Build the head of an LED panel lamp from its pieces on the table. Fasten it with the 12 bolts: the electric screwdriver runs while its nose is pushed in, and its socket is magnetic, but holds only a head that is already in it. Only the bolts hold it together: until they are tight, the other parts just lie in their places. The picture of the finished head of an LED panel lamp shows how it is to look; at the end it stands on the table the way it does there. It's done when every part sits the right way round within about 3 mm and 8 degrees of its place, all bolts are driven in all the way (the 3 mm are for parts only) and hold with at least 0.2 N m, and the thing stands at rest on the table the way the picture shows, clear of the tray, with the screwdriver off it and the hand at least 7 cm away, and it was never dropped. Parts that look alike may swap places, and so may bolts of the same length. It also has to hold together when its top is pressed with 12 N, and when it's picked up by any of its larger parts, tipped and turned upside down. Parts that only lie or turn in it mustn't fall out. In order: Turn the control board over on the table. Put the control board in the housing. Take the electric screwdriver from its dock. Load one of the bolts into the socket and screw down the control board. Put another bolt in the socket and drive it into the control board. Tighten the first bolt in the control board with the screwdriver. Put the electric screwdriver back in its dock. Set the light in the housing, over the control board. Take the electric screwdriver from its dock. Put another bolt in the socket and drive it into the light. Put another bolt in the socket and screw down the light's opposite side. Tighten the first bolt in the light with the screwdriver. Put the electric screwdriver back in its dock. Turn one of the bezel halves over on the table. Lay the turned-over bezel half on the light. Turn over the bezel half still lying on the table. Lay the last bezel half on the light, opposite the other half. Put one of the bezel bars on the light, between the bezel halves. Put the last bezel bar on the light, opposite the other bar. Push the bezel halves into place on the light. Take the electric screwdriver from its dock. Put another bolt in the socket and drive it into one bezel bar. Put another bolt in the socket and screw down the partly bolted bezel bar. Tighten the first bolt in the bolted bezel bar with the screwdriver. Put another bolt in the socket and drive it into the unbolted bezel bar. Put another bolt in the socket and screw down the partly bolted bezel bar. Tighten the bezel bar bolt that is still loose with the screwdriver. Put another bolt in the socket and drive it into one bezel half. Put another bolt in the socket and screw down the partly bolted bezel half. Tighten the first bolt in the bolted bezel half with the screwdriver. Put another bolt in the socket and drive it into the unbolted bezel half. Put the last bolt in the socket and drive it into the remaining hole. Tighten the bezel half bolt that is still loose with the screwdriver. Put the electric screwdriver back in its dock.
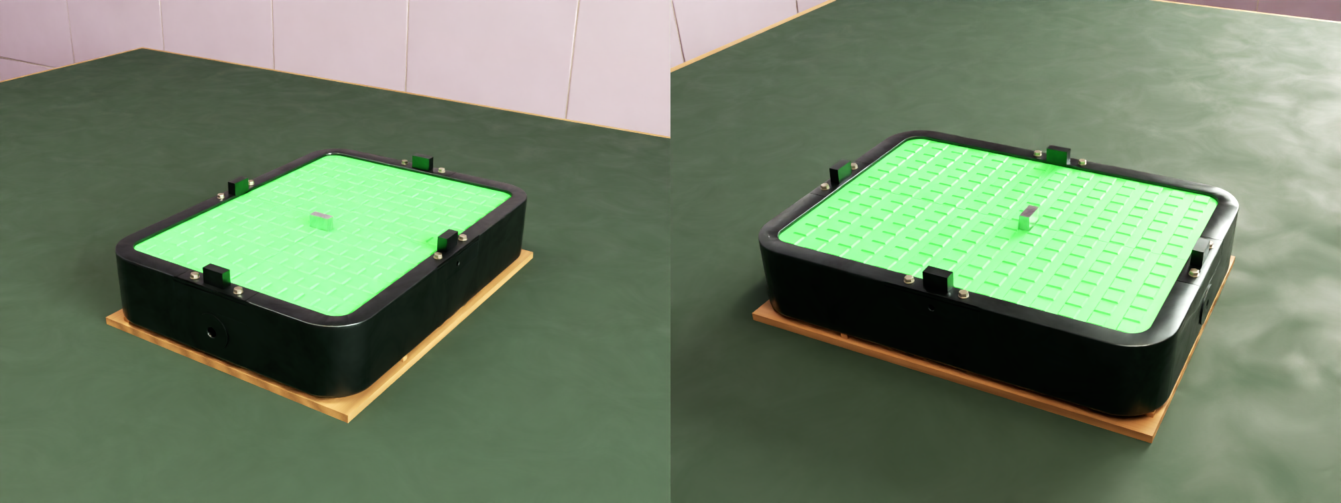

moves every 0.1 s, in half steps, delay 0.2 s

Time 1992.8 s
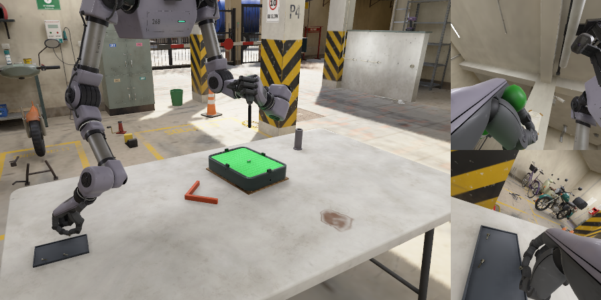C522 R373656462497600501401497511000t515540608i521551609m505544565r488542558l473539553e375560520 L499549532402484491482574565000t515479623i519472614m505457576r489461574l474464572e487562606

R510482502499496496500 L500500498
R520476503498490491500
R532472504497482487500 L501500496498500500500
R547472503496476485500 L503502495
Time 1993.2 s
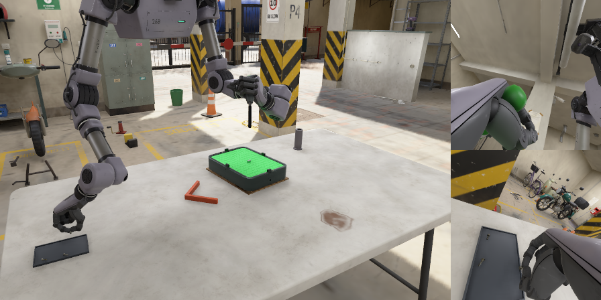C522 R375652463500600500400500508000t515540608i521551609m505544565r488542558l473539553e371559522 L499549531402484491482574565000t515479623i519472614m505457576r489461574l474464572e487561606

R557472504495474480500 L504500493
R559474504495470478500 L502500492499500498500
R556474505495470478500 L500500490497500497500
R558474508493470478500 L500500490
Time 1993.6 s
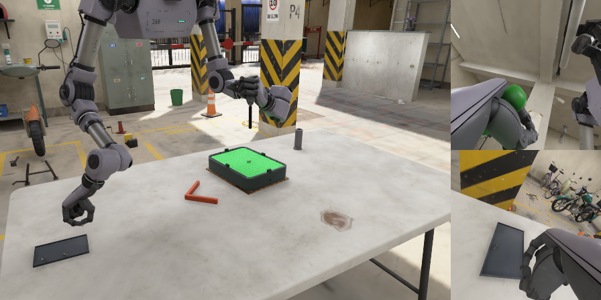C522 R387646463514599497402513488000t515540608i521551609m505544565r488542558l473539553e365558529 L500549530402483491482574564000t515479623i519472614m505457576r489461574l474464572e488561605

R560474508493470478500 L502500492498500500500
R558476506495470478500 L501500494
R557474504495470478500 L499500494498500500500
R557474504493470478500 L500500492i499515487
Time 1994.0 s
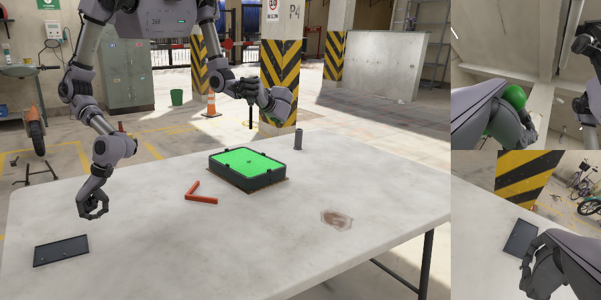C522 R400640465529596498410527466000t515540608i521551609m505544565r488542558l473539553e362557535 L500550529402483492481575563000t515479623i519472614m505457576r489461574l474464572e489560603

R556476505493470478500 L499502494
R556478505495470478500 L501502494498498500500
R557476504495470478500 L502500492i499515487
R557474504495470476500t501503499 L502500492498500500500
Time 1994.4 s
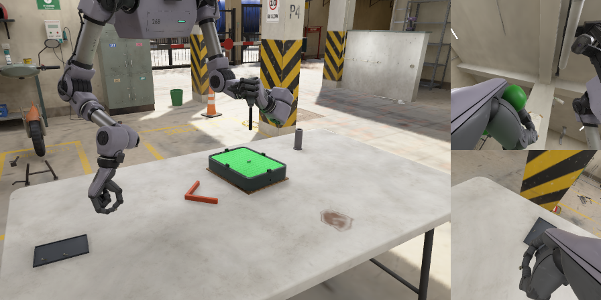C522 R413635466544590502425538446000t515540608i521551609m505544565r488542558l473539553e360556538 L500550527402482491481576562000t515478623i519472615m505457576r489461574l474464572e489560601

R557474504495470476500 L499500494
R559474502493468478500 L499500494497500497500
R561474503493470478500 L500500492
R563474503495470476500 L502500492498500500500
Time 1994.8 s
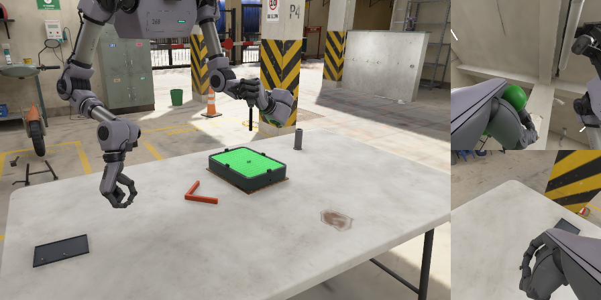C522 R425629466557582509446546429000t515540608i521551609m505544565r488542558l473539553e359555539 L500550526402482492481577561000t515478623i519472615m505457576r489461574l474464572e490559600

R561476503495470478500 L501500494
R559478504495470478500 L499500494498500500500
R561476504495470478500 L499500494
R561474503495470478500 L500500492
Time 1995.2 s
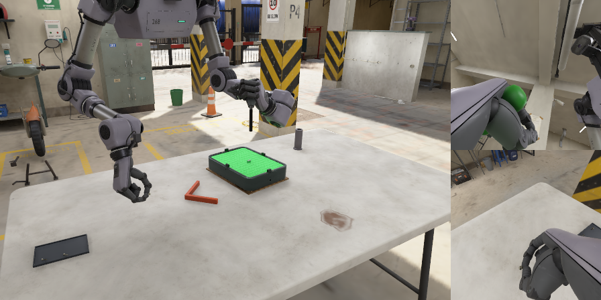C522 R439623468566572520471549418000t515540608i521551609m505544565r488542558l473539553e361556538 L500551524402481492480577560000t515478623i519472615m505457576r489461574l474464572e491559598

R564474501493468478500 L500502492498500500500
R563476503493470478500 L500500492
R561476504495470478500 L500500492
R559476504495470478500 L502500492
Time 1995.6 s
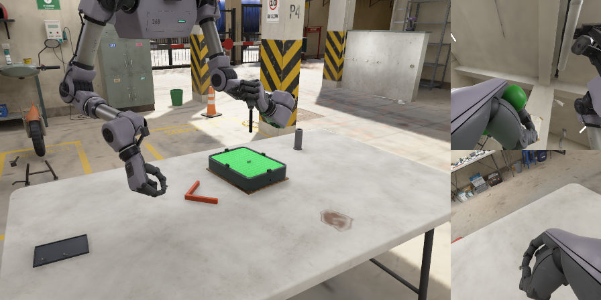C522 R453618469571563532498547412000t515540608i521551609m505544565r488542558l473539553e364557534 L500551523402481492480578559000t515478623i519472614m505457576r489461574l474464572e491558596

R559476502495470478500 L502500492498500500500
R563474503495468478500 L500500492
R561474503495470478500 L500500492498500500500
R559476502495470478500 L499500494
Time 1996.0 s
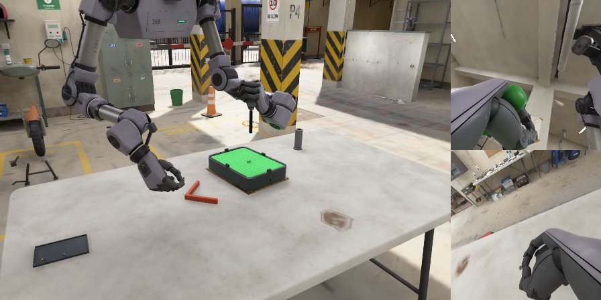C522 R466612470571553546525541413000t515540608i521551609m505544565r488542558l473539553e369559528 L500551521402480492479578559000t515478623i519472614m505457576r489461574l474464572e492557594

R562476501495470478500 L499500494
R564474501495470478500 L499502494498500500500
R564474501496468481500 L500502492
R564476501496468481500i500496498 L500500492
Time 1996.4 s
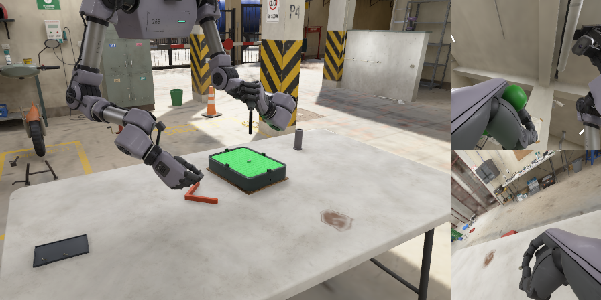C522 R479606471568544559549531419000t515540608i521551609m505544565r488542558l473539553e377561520 L500552520402480492479578558000t515478623i519472614m505457576r489461574l474464572e493556593

R564476501495468478500 L500500492
R563476503495470478500 L499500494498500500500
R565476503495470478500 L499502494
R565474503495470480500 L499502494
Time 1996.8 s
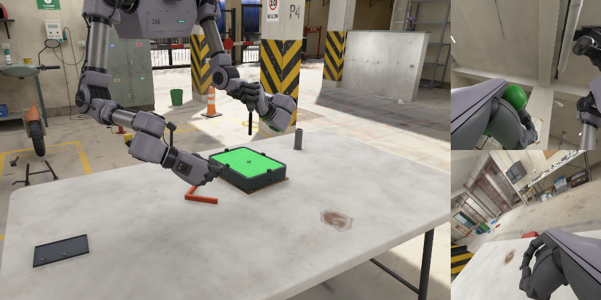C522 R492601472559537572571519432000t515540608i521550609m505544565r488542558l473539553e390561511 L499552518403479493479579558000t515478623i519472614m505457576r489461574l474464572e493555591

R563472503495470480500 L498502491
R561474503495472480500 L498500491500500500500
R555476503494474482500 L498500493
R545480503495478486500 L499498494
